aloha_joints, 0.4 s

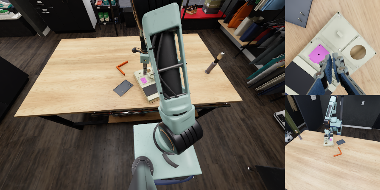R joints -25 35 -23 102 18 47 94, 521 59 866, -1 0 -100, 98 -20 -1, 5. Torso joints 308. Base. Camera -14 129 1428, 50 -5 -87, -9 -100 0
[-0.429, 0.604, -0.406, 1.783, 0.312, 0.820, 1.645, 0.04, 0.308, 0.000, 0.000, 0.000]

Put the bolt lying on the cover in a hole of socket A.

[-0.421, 0.648, -0.455, 1.777, 0.377, 0.799, 1.811, 0.00, 0.308, 0.000, 0.000, 0.000]
